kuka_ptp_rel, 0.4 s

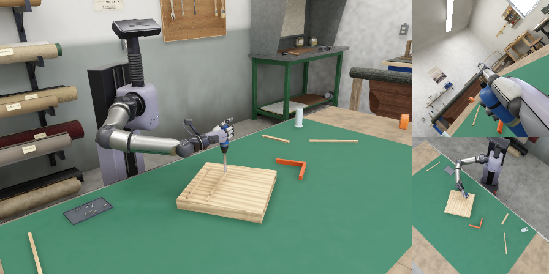R joints 73 73 100 91 21 -34 -23, 568 -198 232, 8 99 15, 99 -9 5, 0, tips 58 79 66, 18 42 79, 4 36 75, -10 38 74. Torso joints 643. Base. Camera 945 -1329 654, -36 86 -37, 93 37 -4

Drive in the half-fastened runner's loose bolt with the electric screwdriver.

PTP_REL {A1 0.97, A2 0.35, A3 -0.33, A4 0.63, A5 -0.37, A6 0.50, A7 0.77}
SET_torso({t1 10.3})
